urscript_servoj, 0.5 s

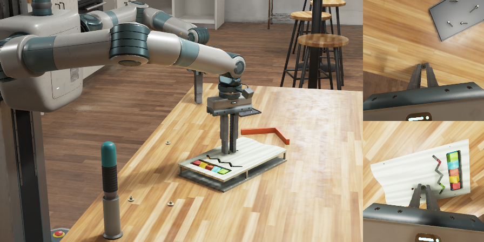R joints 103 10 -116 75 -71 71 -76, 688 -29 54, 0 0 -100, -71 -70 0, 16. L joints 72 93 -82 119 -94 81 -122, 399 553 19, 0 0 -100, 52 -85 0, 16. Torso joints 577. Base. Camera 1136 -1682 720, -32 89 -32, 94 34 -1
servoj([1.7985, 0.1805, -2.0314, 1.3103, -1.2363, 1.2354, -1.3254]) # right
rq_move(223) # right
servoj([1.2610, 1.6201, -1.4293, 2.0725, -1.6445, 1.4122, -2.1325]) # left
rq_move(224) # left
set_torso([0.577])
set_base([0.000, 0.000, 0.0000])

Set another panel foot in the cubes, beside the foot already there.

servoj([1.7816, 0.1820, -2.0282, 1.3118, -1.2566, 1.2258, -1.3981]) # right
rq_move(255) # right
servoj([1.2608, 1.6187, -1.4294, 2.0707, -1.6445, 1.4126, -2.1329]) # left
rq_move(255) # left
set_base([0.000, 0.000, 0.0001])
